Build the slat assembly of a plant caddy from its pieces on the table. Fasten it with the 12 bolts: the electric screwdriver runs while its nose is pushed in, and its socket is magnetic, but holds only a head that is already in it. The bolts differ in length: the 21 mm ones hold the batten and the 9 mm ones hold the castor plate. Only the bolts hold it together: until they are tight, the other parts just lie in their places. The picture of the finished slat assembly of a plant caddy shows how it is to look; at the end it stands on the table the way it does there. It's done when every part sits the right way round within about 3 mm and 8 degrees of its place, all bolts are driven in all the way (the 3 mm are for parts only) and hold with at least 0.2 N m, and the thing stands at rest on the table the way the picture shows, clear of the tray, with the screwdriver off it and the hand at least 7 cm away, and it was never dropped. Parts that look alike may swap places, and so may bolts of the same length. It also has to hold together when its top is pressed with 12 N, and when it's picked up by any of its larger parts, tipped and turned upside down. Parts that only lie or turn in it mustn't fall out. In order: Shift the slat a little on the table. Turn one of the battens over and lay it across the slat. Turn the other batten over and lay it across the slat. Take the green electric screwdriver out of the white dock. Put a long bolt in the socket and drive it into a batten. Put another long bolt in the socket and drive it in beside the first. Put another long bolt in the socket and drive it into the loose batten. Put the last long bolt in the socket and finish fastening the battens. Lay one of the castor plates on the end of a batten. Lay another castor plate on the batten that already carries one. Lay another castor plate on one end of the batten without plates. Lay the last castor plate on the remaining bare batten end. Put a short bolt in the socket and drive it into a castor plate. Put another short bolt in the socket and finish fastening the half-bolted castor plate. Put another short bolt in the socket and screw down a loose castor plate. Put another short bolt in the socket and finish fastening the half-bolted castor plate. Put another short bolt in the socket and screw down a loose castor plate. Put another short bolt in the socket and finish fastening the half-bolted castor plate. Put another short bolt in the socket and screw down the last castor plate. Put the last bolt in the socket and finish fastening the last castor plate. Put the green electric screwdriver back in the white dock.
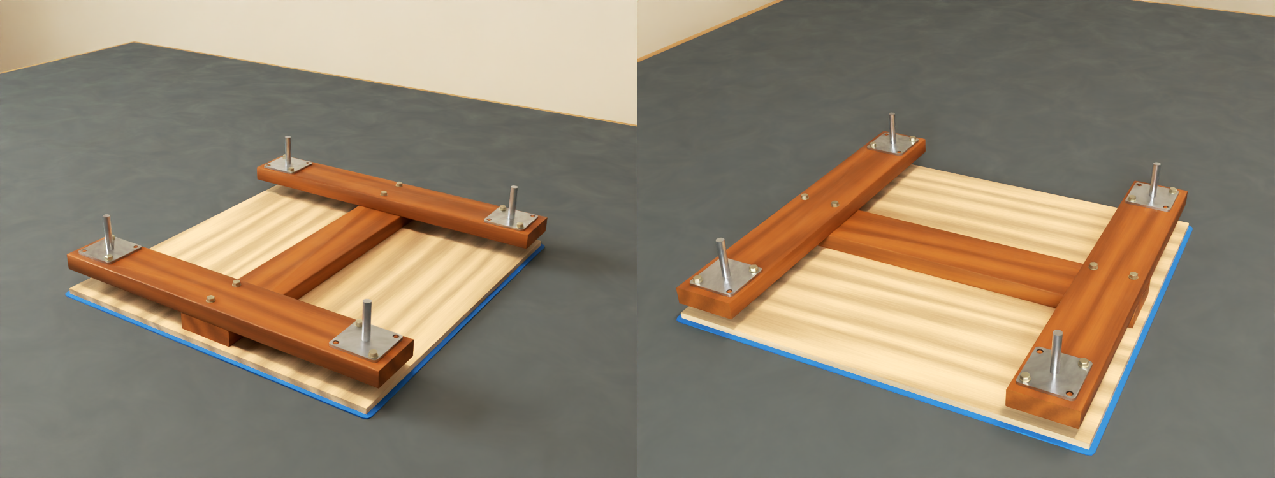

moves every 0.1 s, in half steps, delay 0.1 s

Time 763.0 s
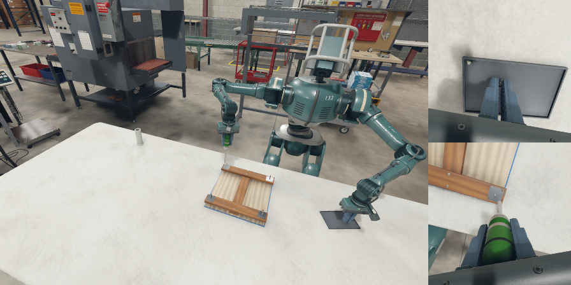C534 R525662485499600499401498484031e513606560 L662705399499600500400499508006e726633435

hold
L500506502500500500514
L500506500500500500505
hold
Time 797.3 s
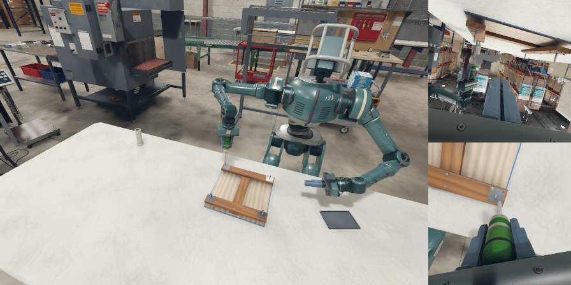C534 R525666485499600498401499483031e513606559 L617675429406523526474501404002e733652452

hold
hold
hold
hold
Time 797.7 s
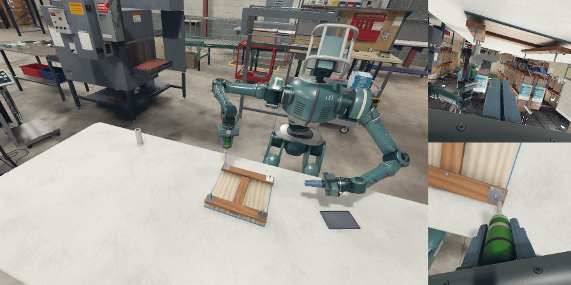C534 R525666485499600498401499483031e513606559 L617675429406523526474501404002e733652452

hold
hold
hold
hold
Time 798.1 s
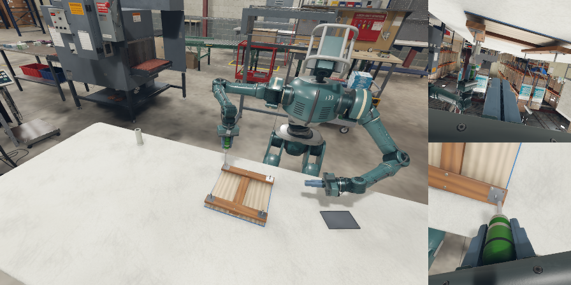C534 R525666485499600498401499483031e513606559 L617675429406523526474501404002e733652452

hold
hold
hold
hold
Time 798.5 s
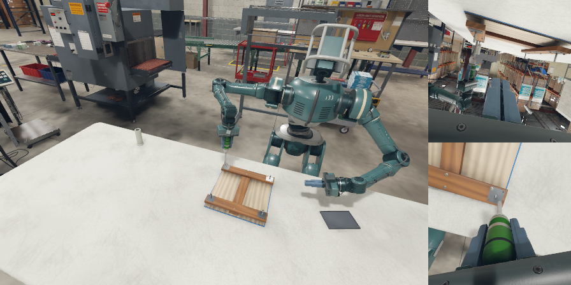C534 R525666485499600498401499483031e513606559 L617675429406523526474501404002e733652452

hold
hold
hold
hold
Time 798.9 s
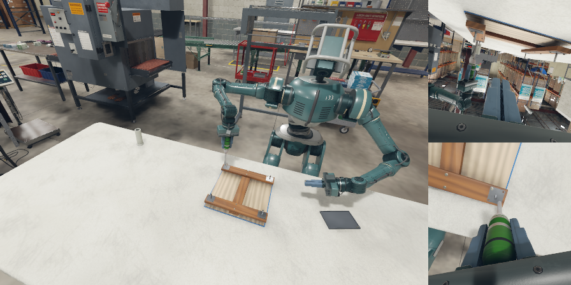C534 R525666485499600498401499483031e513606559 L617675429406523526474501404002e733652452

hold
hold
hold
hold
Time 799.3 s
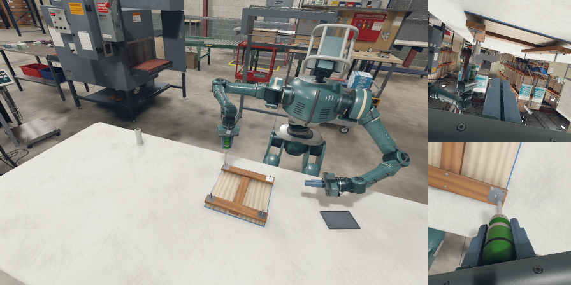C534 R525666485499600498401499483031e513606559 L617675429406523526474501404002e733652452

hold
hold
hold
hold
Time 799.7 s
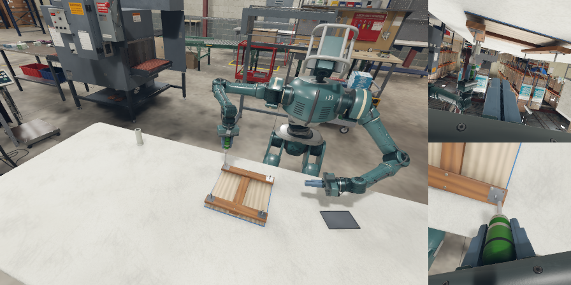C534 R525666485499600498401499483031e513606559 L617675429406523526474501404002e733652452

hold
R500494502 L492502501
R500474502 L479504506
R508452495 L473506508
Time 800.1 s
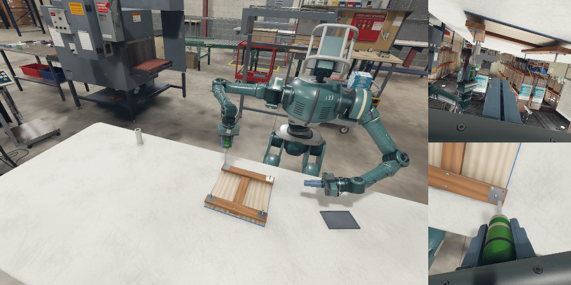C534 R525663485499600499401499483031e513606560 L614676430406523526473501404002e732653451

R525428484 L473506508
R547434470e492484455 L477506508
R566454455 L484506505
R579466449e491478417 L486506503
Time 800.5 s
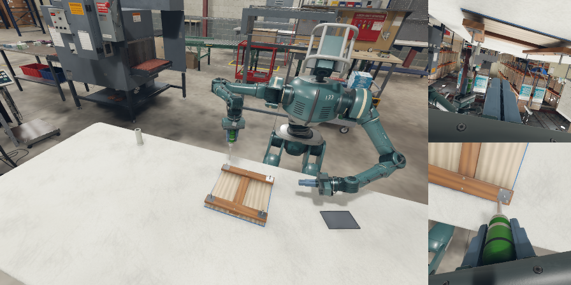C534 R537650477499600499401499483031e511604550 L609677432406523526473501404002e728654450

R583470447 L486506503e492508495
R583470447e504474410 L490502503
R581470447
R579464445 L500496500
